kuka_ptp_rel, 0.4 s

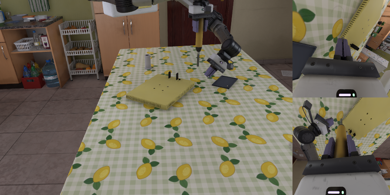R joints 84 -2 -82 67 81 -96 -99, 560 100 331, 0 0 -100, -21 -98 0, 31. L joints 46 32 -59 66 98 -74 -9, 552 175 83, -17 -64 -74, -37 -66 66, 2. Torso joints 411. Base. Camera 1439 -606 571, -80 38 -47, 45 89 -6

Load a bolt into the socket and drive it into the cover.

R: PTP_REL {A1 0.08, A2 0.06, A3 0.04, A4 0.11, A5 0.07, A6 -0.10, A7 0.05}
R: GRIP(0.0)
L: PTP_REL {A1 -1.34, A2 -3.59, A3 4.99, A4 -4.16, A5 7.75, A6 -3.22, A7 -41.56}
L: GRIP(0.0)
SET_torso({t1 -1.2})
